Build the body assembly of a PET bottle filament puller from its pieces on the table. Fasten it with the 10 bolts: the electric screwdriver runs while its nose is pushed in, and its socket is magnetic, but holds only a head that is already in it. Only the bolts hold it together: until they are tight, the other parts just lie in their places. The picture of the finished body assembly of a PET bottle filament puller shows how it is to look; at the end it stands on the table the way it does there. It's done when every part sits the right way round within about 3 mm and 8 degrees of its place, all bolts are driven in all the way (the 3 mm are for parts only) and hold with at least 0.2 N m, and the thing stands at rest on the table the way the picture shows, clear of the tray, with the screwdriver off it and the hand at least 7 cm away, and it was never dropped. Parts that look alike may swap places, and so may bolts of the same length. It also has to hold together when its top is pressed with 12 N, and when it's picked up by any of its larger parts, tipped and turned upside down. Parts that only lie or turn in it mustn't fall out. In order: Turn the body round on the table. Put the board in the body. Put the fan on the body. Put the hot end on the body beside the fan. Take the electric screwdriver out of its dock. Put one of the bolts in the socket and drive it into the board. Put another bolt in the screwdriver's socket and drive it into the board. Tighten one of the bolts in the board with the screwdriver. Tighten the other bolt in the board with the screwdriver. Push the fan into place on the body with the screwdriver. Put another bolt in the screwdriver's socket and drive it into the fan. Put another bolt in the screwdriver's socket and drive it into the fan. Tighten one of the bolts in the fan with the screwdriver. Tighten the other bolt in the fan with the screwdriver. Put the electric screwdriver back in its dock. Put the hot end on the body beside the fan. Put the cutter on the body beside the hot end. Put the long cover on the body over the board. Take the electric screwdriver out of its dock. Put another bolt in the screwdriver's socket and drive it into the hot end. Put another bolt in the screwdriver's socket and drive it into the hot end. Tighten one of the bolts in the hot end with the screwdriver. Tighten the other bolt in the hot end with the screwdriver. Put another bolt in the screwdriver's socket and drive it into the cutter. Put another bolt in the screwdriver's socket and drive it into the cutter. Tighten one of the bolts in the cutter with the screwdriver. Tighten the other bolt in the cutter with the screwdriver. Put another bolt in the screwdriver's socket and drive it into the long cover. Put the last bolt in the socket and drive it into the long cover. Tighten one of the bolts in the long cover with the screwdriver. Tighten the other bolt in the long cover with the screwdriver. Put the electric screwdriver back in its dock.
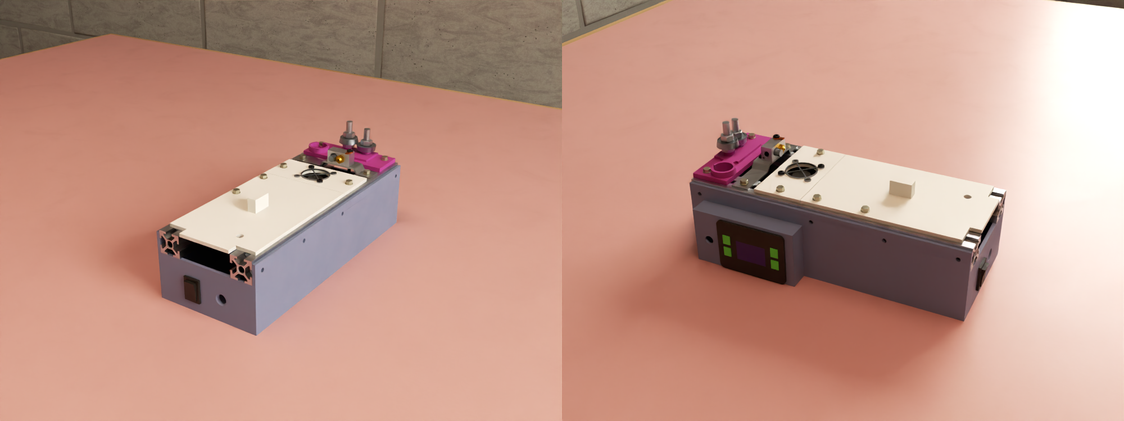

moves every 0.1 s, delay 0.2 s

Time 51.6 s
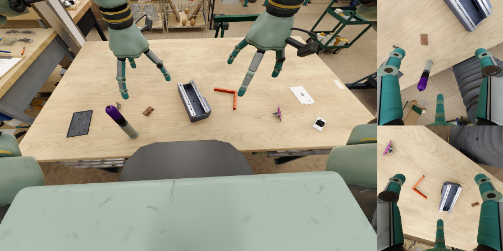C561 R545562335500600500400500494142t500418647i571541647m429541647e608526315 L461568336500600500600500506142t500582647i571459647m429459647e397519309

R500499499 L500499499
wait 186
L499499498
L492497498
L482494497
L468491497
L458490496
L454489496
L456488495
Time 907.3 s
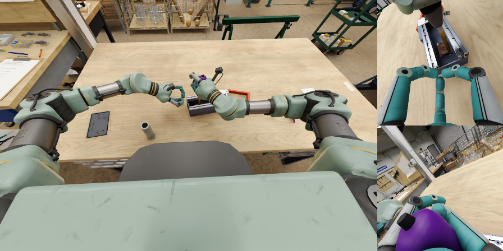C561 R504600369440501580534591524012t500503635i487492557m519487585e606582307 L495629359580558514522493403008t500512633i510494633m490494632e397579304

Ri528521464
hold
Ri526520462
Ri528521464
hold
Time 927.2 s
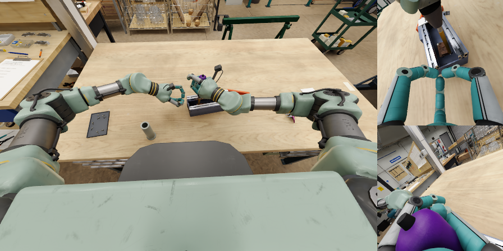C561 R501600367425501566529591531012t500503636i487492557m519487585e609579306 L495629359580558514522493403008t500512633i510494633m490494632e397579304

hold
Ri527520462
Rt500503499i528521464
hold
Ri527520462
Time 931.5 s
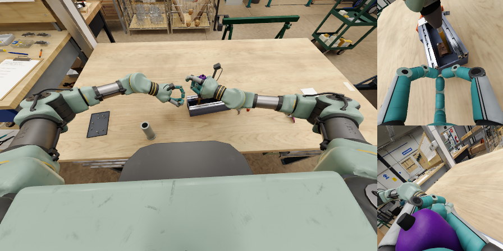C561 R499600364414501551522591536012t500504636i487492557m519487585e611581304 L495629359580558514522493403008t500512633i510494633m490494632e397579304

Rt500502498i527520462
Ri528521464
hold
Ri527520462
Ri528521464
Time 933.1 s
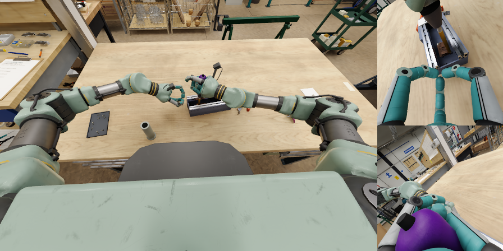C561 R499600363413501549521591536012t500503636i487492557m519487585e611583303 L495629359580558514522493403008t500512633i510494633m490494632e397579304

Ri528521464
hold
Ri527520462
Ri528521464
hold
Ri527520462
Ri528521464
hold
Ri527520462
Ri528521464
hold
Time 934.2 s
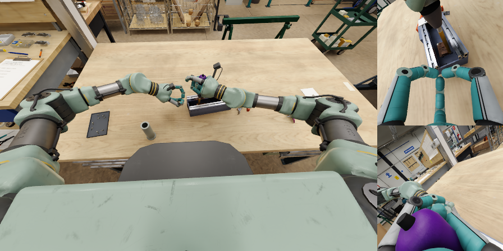C561 R499600363413501549521591536012t500503636i487492557m519487585e611583303 L495629359580558514522493403008t500512633i510494633m490494632e397579304

Ri527520462
Ri528521464
hold
Ri527520462
Ri528521464
hold
Ri527520462
Ri528521464
hold
Ri527520462
Ri528521464
hold
Ri527520462
Ri528521464
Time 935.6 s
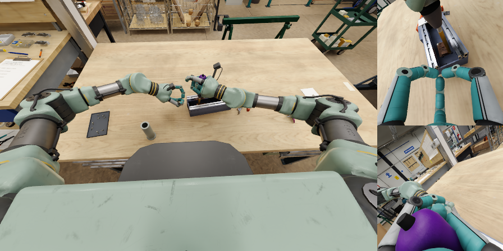C561 R499600363413501549521591536012t500503636i487492557m519487585e611583303 L495629359580558514522493403008t500512633i510494633m490494632e397579304

hold
Ri527520462
Ri528521464
hold
Ri527520462
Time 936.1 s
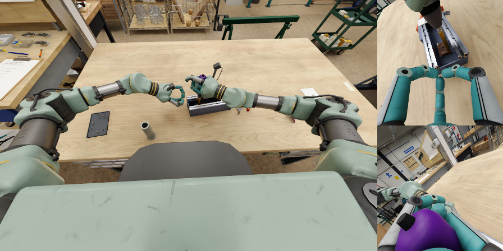C561 R499600363413501549521591536012t500503636i487492557m519487585e611583303 L495629359580558514522493403008t500512633i510494633m490494632e397579304

Ri528521464
hold
Ri527520462
Ri528521464
hold
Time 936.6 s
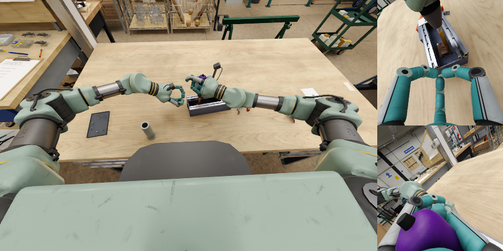C561 R499600363413501549521591536012t500503636i487492557m519487585e611583303 L495629359580558514522493403008t500512633i510494633m490494632e397579304

Ri527520462
Ri528521464
hold
Ri527520462
Ri528521464
hold
Ri527520462
Ri528521464
hold
Ri527520462
Ri528521464
hold
Rt500502499i527520462
Ri528521464
hold
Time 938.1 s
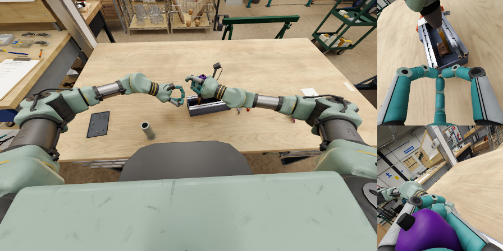C561 R499600363413501549521591536012t500503636i487492557m519487585e611583303 L495629359580558514522493403008t500512633i510494633m490494632e397579304

Ri527520462
Ri528521464
hold
Ri527520462
Ri528521464
hold
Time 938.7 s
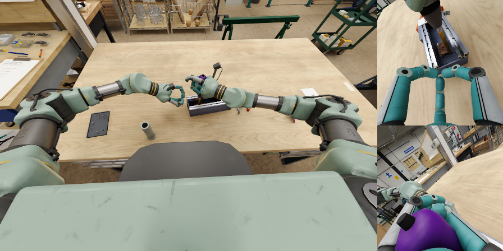C561 R499600364413501549521591536012t500503635i487492557m519487585e611583303 L495629359580558514522493403008t500512633i510494633m490494632e397579304

Ri527520462
Rt500503498i528521464
hold
R499497498i527520462
R499496498i528521464
hold
R499495498501501500500i527520462
R499495499501504500500i528521464
R500495501501507500500
R501497503500508500500i527520462
R503498504500509499500i528521464
R503498504499509499500t500503499
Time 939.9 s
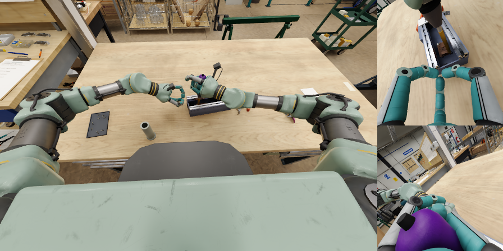C561 R499599364415500552522590536012t500503635i487492557m519487585e611581304 L495629359580559514522493403008t500512633i510494633m490494632e397579304

R503498503499509499500i527520462
R503498503499509499500i528521464
R503499503500508499500
R502499501500506499500i527520462
Ri528521464
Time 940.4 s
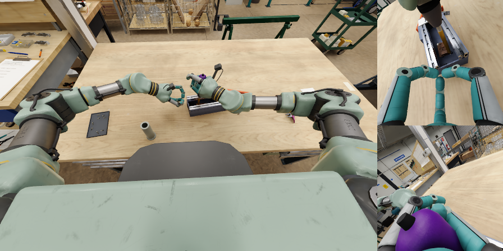C561 R501599366424501565528591532012t500503636i487492557m519487585e609578306 L495629359580558514522493403008t500512633i510494633m490494632e397579304

hold
Ri527520462
Ri528521464
hold
Ri527520462
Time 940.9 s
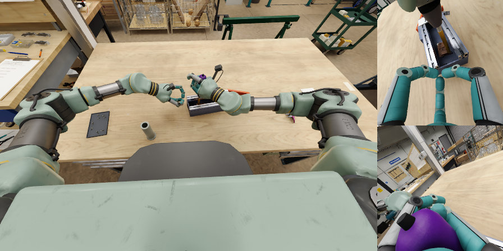C561 R501599367426500567529591531012t500503636i487492557m519487585e609578306 L495629359580558514522493403008t500512633i510494633m490494632e397579304

Ri528521464
hold
Rt500502499i527520462
Ri528521464
hold
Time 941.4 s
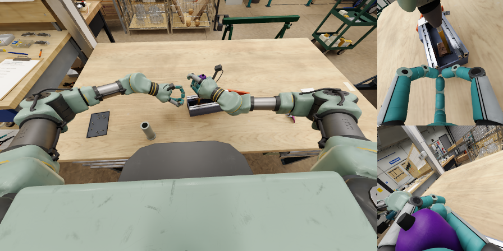C561 R501599367426500567529591531012t500503636i487492557m519487585e609578306 L495629359580558514522493403008t500512633i510494633m490494632e397579304

Ri526520462
Ri528521464
hold
Ri526520462
Ri528521464
hold
Ri526520462
Ri528521464
hold
Ri526520462
Ri528521464
hold
Ri526521462
Ri528521464
hold
R500499498i526521462
Ri528521464
R500499497
R500499498i526521462
Ri528521464
R499500499
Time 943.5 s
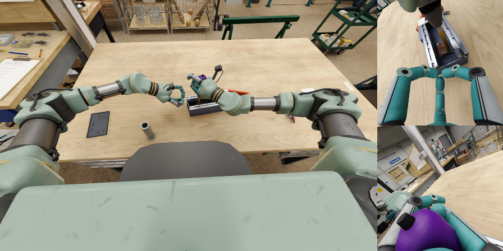C561 R501600366426500567529591531012t500503636i487492557m519487585e609579306 L495629359580558514522493403008t500512633i510494633m490494632e397579304

Ri526521462
Ri528521464
hold
Ri526521462
Ri528521464
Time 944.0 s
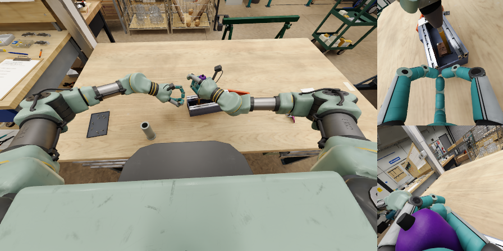C561 R501600366426501567529590531012t500503636i487492557m519487585e609579306 L494629359580558514522493403008t500512633i510494633m490494632e397579304

hold
Ri526520462
Ri528521464
hold
Rt500503498i526520462
